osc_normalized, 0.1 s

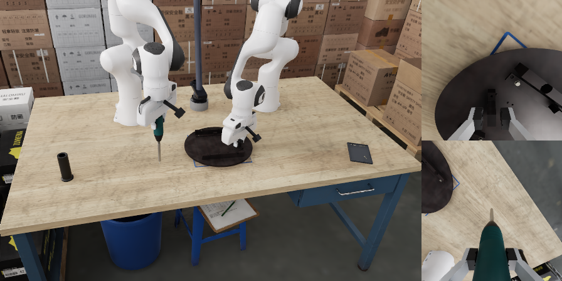R 561 -291 268, 0 0 -100, 75 -67 0, 36. L 438 79 48, 0 0 -100, 52 -86 0, 22. Camera 1710 -426 961, -80 23 -56, 26 97 4

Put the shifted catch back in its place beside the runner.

[0.000, 0.000, 0.000, 0.000, 0.000, 0.000, 0.33, 0.000, 0.000, 0.000, 0.000, 0.000, 0.000, 0.99]
